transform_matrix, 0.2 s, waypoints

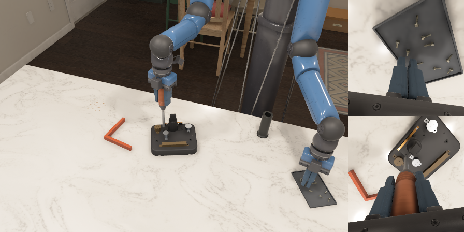R 534 -28 953, 1 0 -100, -25 97 0, 32. L 328 498 794, 21 7 -98, -32 95 0, 6. Base. Camera 1082 658 1674, -49 -55 -68, -75 66 0
right matrix: -0.968 -0.250 0.014 0.534 -0.250 0.968 0.005 -0.028 -0.014 0.001 -1.000 0.953; gripper: 0.032
left matrix: -0.926 -0.317 0.207 0.328 -0.309 0.949 0.070 0.498 -0.219 0.001 -0.976 0.794; gripper: 0.006
base: 0.000 0.000 0.000

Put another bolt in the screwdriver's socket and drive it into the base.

right matrix: -0.968 -0.250 0.014 0.533 -0.250 0.968 0.005 -0.028 -0.015 0.001 -1.000 0.952; gripper: 0.000
left matrix: -0.923 -0.325 0.207 0.328 -0.317 0.946 0.071 0.498 -0.219 0.000 -0.976 0.791; gripper: 0.008
